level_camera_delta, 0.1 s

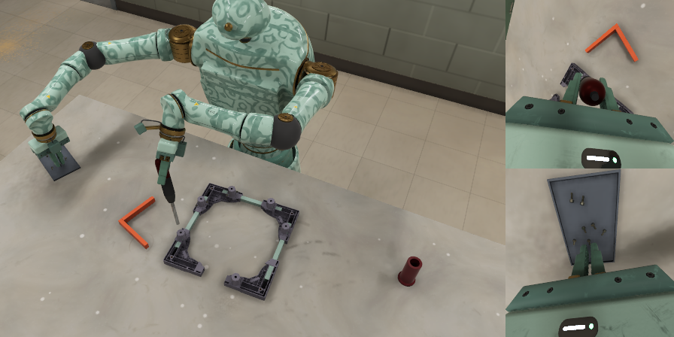R -661 1105 1022, 0 100 0, 69 0 73, 7. L -254 941 810, -25 86 -45, -2 46 89, 32. Base. Camera 1134, 0 74 67, 100 0 0

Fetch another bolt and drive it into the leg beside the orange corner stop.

R501502501500502500502 L500499500500500500490
